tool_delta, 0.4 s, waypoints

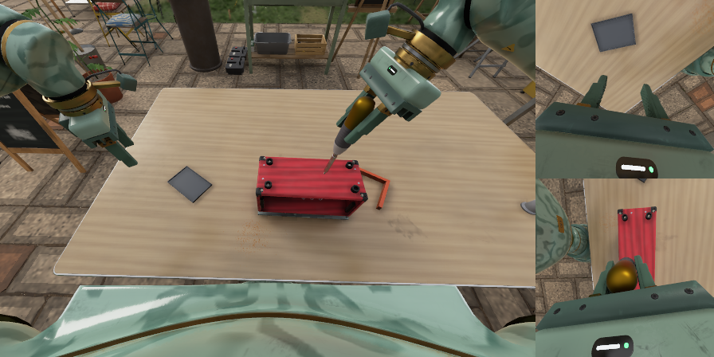R 156 238 267, -43 90 -7, -13 1 99, 34. L -329 318 282, 0 100 0, 49 0 -87, 60. Base. Head 0 57. Camera 592, 0 84 54, 100 0 0

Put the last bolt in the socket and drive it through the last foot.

R432470487500490497490 L500500500500500500500
